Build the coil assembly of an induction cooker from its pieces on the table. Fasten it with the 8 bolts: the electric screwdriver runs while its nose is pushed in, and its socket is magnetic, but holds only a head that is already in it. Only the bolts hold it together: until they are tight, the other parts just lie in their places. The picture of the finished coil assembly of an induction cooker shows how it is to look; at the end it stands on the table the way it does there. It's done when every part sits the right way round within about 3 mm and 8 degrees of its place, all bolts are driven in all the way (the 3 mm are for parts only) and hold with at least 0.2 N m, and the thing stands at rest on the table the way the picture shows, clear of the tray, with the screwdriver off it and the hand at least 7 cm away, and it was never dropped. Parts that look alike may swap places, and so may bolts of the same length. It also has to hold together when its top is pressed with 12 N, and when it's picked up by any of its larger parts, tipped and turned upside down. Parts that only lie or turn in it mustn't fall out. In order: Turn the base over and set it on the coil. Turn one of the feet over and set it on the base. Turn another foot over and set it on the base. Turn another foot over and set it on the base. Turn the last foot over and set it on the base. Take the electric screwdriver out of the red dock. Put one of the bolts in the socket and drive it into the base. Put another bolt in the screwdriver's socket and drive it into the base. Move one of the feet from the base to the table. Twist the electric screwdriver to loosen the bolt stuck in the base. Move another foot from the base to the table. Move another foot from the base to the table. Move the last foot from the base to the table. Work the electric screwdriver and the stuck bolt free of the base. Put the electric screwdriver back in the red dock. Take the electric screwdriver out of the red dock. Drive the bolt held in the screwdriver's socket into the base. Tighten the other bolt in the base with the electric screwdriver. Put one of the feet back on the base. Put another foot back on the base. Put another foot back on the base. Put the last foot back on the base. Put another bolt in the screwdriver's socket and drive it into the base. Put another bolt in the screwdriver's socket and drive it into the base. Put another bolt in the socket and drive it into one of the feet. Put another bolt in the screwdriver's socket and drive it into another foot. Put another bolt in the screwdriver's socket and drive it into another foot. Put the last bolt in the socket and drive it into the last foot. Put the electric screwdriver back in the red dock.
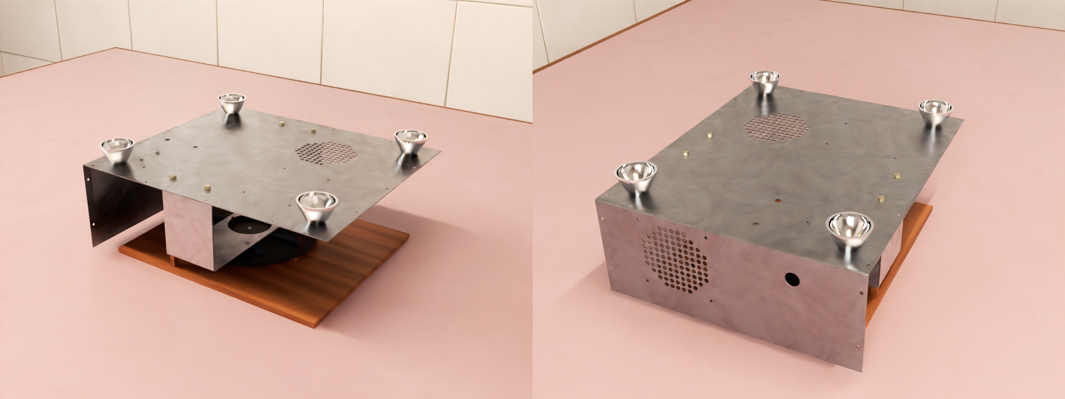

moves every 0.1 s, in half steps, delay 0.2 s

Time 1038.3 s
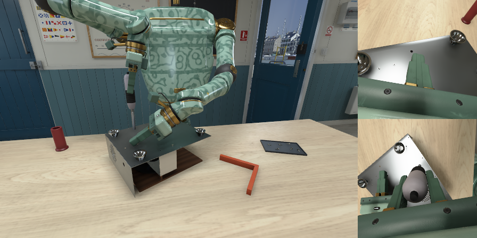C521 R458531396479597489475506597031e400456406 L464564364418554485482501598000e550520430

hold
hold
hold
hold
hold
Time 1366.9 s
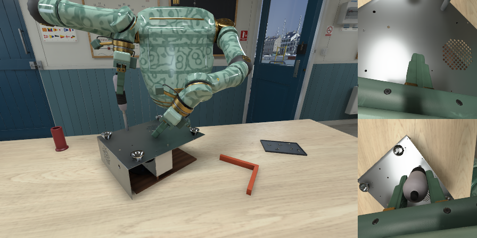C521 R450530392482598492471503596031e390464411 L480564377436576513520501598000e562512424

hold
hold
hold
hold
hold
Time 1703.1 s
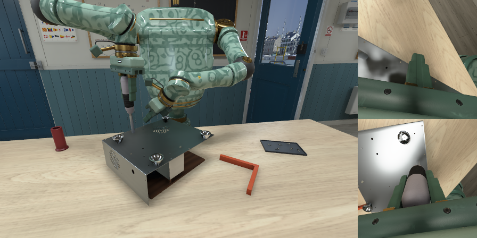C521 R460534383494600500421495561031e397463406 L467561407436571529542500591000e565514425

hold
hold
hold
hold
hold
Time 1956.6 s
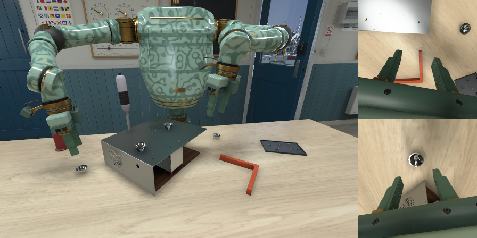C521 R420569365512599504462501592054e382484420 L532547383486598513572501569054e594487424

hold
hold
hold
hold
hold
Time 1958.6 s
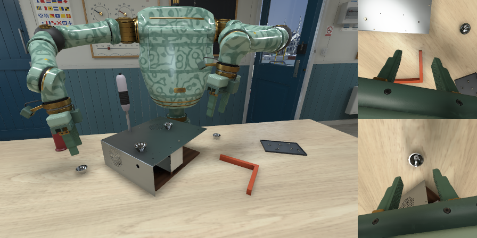C521 R420569365512599504462501592054e382484420 L532547383486598513572501569054e594487424

hold
hold
hold
hold
hold
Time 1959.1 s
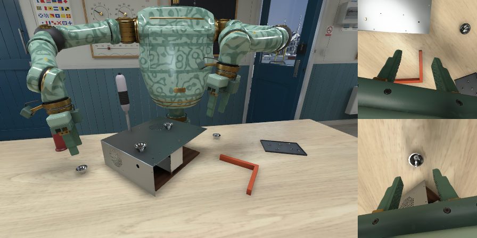C521 R420569365512599504462501592054e382484420 L532547383486598513572501569054e594487424

hold
hold
hold
hold
hold
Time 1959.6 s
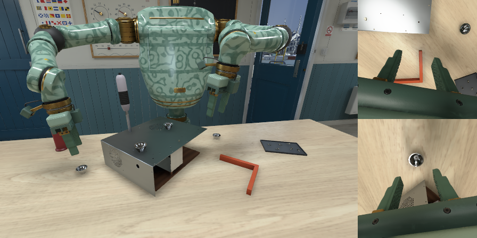C521 R420569365512599504462501592054e382484420 L532547383486598513572501569054e594487424

hold
hold
hold
hold
hold
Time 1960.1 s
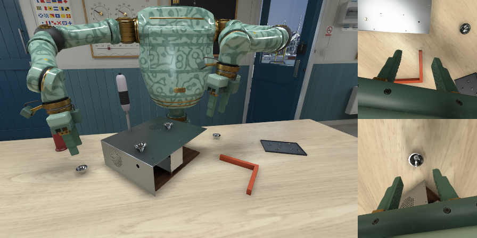C521 R420569365512599504462501592054e382484420 L532547383486598513572501569054e594487424

hold
hold
hold
hold
hold
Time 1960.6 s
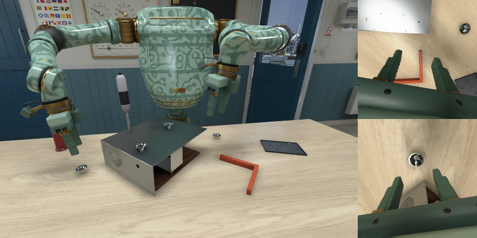C521 R420569365512599504462501592054e382484420 L532547383486598513572501569054e594487424

hold
hold
hold
hold
hold
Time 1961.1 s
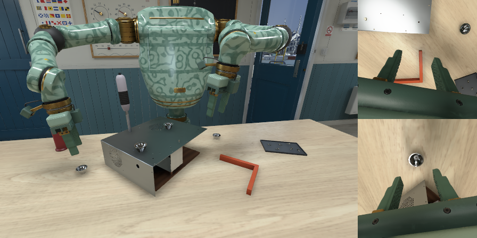C521 R420569365512599504462501592054e382484420 L532547383486598513572501569054e594487424

hold
hold
hold
hold
hold
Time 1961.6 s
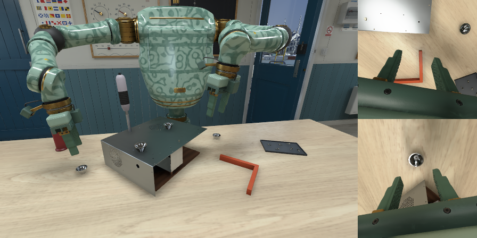C521 R420569365512599504462501592054e382484420 L532547383486598513572501569054e594487424

hold
hold
hold
hold
hold
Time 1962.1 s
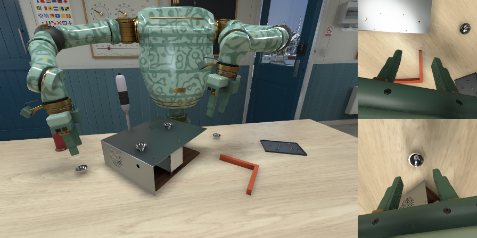C521 R420569365512599504462501592054e382484420 L532547383486598513572501569054e594487424

hold
hold
hold
hold
hold
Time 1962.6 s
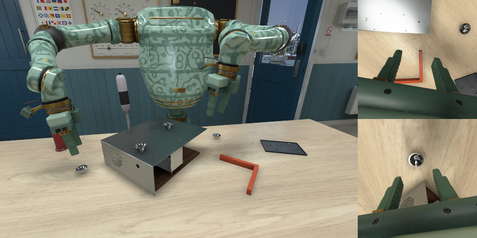C521 R420569365512599504462501592054e382484420 L532547383486598513572501569054e594487424

hold
hold
hold
hold
hold
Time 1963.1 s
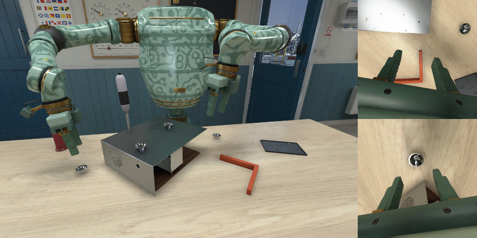C521 R420569365512599504462501592054e382484420 L532547383486598513572501569054e594487424

hold
hold
hold
hold
hold
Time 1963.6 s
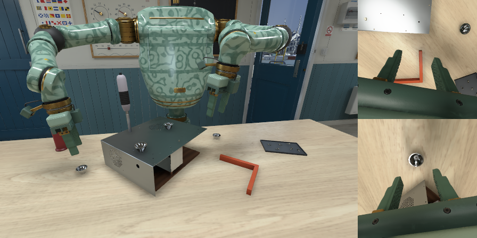C521 R420569365512599504462501592054e382484420 L532547383486598513572501569054e594487424

hold
hold
hold
hold
hold
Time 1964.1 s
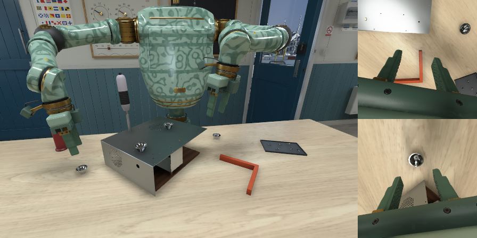C521 R420569365512599504462501592054e382484420 L532547383486598513572501569054e594487424

hold
hold
hold
hold
hold
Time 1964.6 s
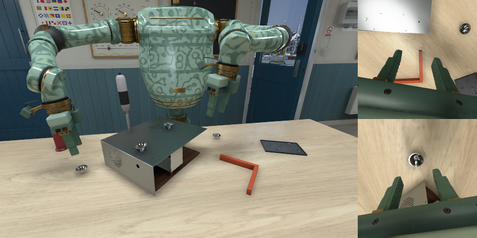C521 R420569365512599504462501592054e382484420 L532547383486598513572501569054e594487424

hold
hold
hold
hold
hold
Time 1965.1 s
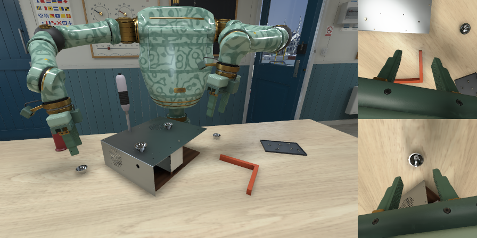C521 R420569365512599504462501592054e382484420 L532547383486598513572501569054e594487424

hold
hold
hold
hold
hold
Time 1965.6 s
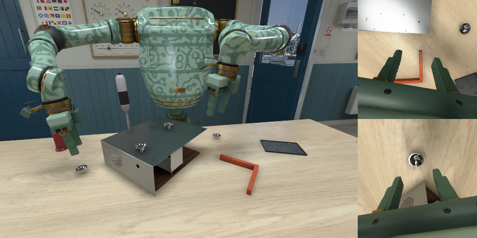C521 R420569365512599504462501592054e382484420 L532547383486598513572501569054e594487424

hold
hold
hold
hold
hold
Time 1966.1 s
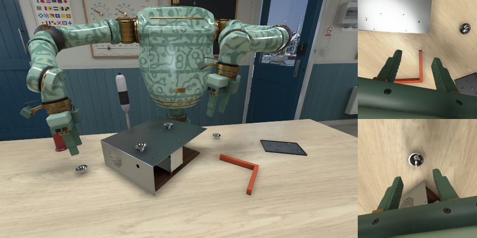C521 R420569365512599504462501592054e382484420 L532547383486598513572501569054e594487424

hold
hold
hold
hold
hold
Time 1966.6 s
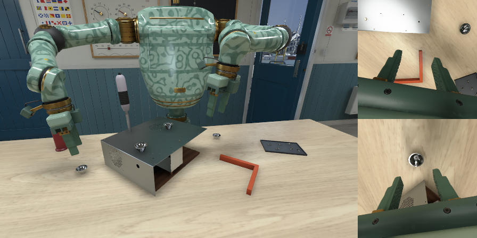C521 R420569365512599504462501592054e382484420 L532547383486598513572501569054e594487424

hold
hold
hold
hold
hold
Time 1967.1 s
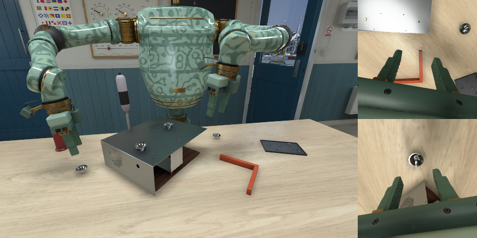C521 R420569365512599504462501592054e382484420 L532547383486598513572501569054e594487424

hold
hold
hold
hold
hold
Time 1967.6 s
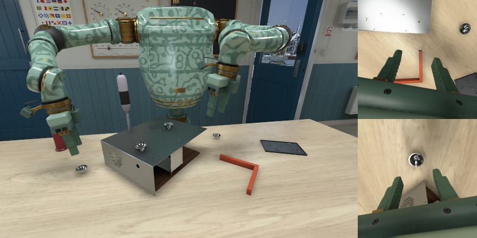C521 R420569365512599504462501592054e382484420 L532547383486598513572501569054e594487424

hold
hold
hold
hold
hold
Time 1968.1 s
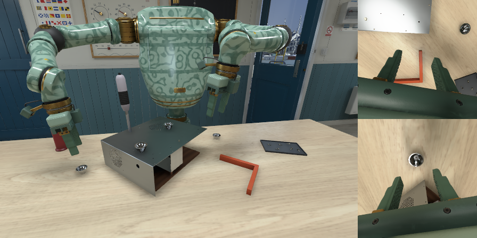C521 R420569365512599504462501592054e382484420 L532547383486598513572501569054e594487424

hold
hold
hold
hold
hold
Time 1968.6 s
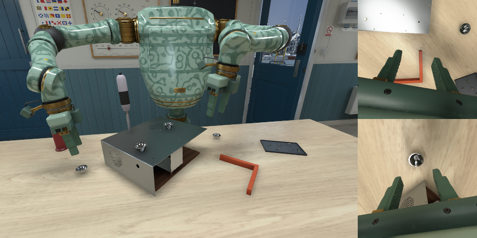C521 R420569365512599504462501592054e382484420 L532547383486598513572501569054e594487424

hold
hold
hold
hold
hold
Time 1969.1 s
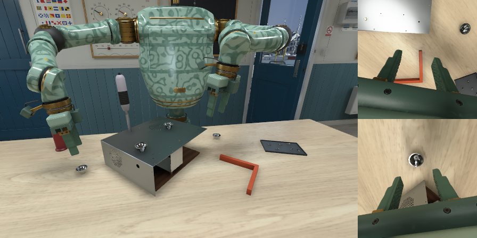C521 R420569365512599504462501592054e382484420 L532547383486598513572501569054e594487424

hold
hold
hold
hold
hold
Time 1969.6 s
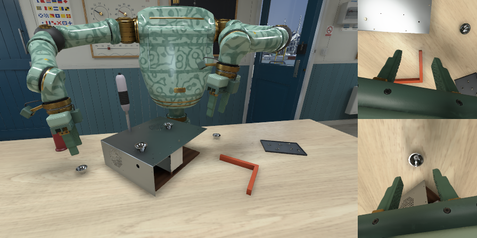C521 R420569365512599504462501592054e382484420 L532547383486598513572501569054e594487424

hold
hold
hold
hold
hold
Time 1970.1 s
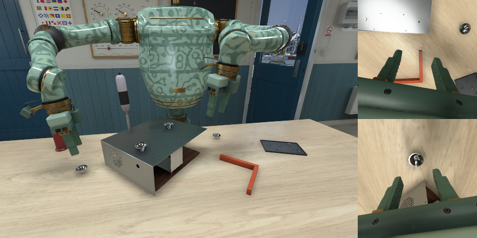C521 R420569365512599504462501592054e382484420 L532547383486598513572501569054e594487424

hold
hold
hold
hold
hold
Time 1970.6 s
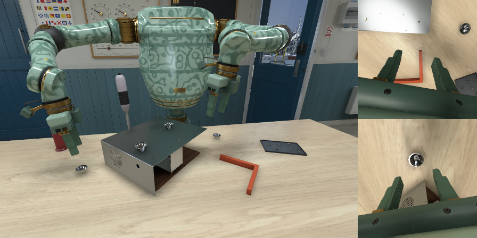C521 R420569365512599504462501592054e382484420 L532547383486598513572501569054e594487424

hold
hold
hold
hold
hold
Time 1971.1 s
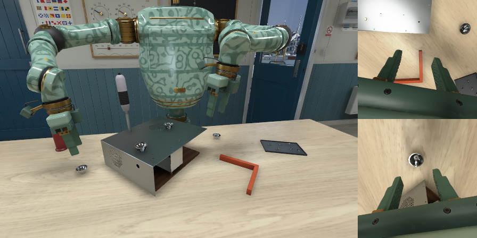C521 R420569365512599504462501592054e382484420 L532547383486598513572501569054e594487424

hold
hold
hold
hold
hold
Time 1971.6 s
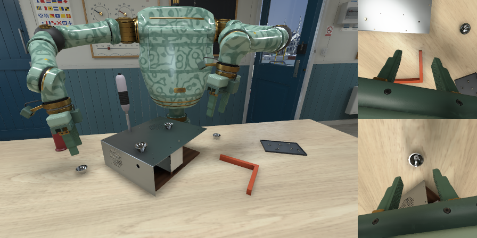C521 R420569365512599504462501592054e382484420 L532547383486598513572501569054e594487424

hold
hold
hold
hold
hold
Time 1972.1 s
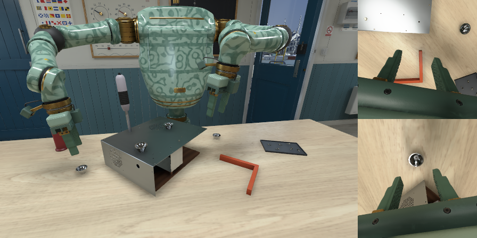C521 R420569365512599504462501592054e382484420 L532547383486598513572501569054e594487424

hold
hold
hold
hold
hold
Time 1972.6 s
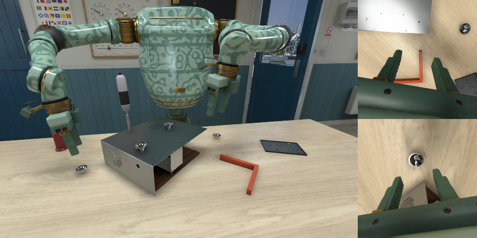C521 R420569365512599504462501592054e382484420 L532547383486598513572501569054e594487424

hold
hold
hold
hold
hold
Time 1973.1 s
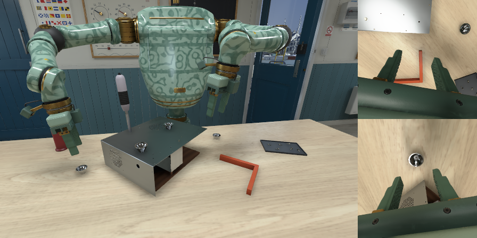C521 R420569365512599504462501592054e382484420 L532547383486598513572501569054e594487424

hold
hold
hold
hold
hold
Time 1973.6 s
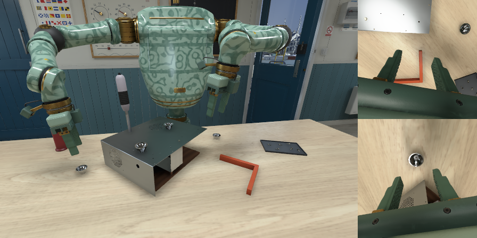C521 R420569365512599504462501592054e382484420 L532547383486598513572501569054e594487424

hold
hold
hold
hold
hold
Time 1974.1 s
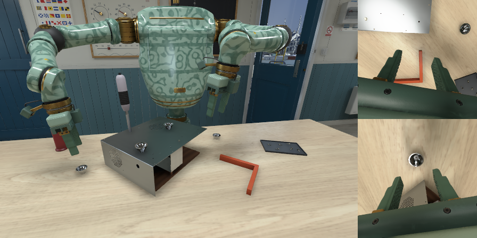C521 R420569365512599504462501592054e382484420 L532547383486598513572501569054e594487424

hold
hold
hold
hold
hold
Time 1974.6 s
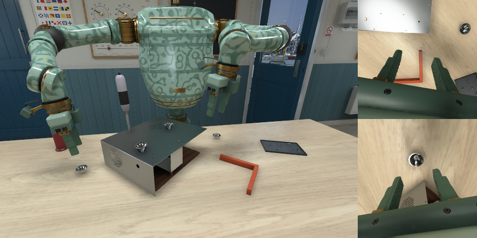C521 R420569365512599504462501592054e382484420 L532547383486598513572501569054e594487424

hold
hold
hold
hold
hold
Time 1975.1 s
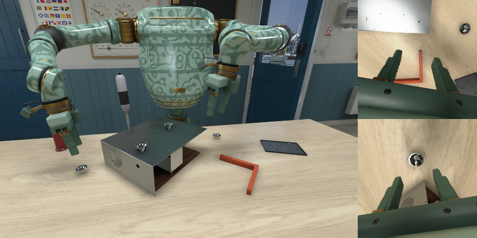C521 R420569365512599504462501592054e382484420 L532547383486598513572501569054e594487424

hold
hold
hold
hold
hold
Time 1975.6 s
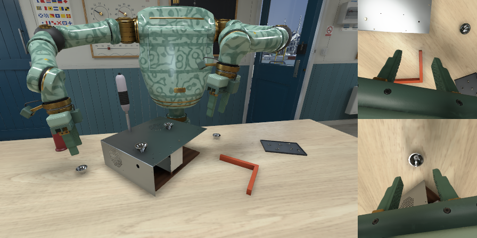C521 R420569365512599504462501592054e382484420 L532547383486598513572501569054e594487424

hold
hold
hold
hold
hold
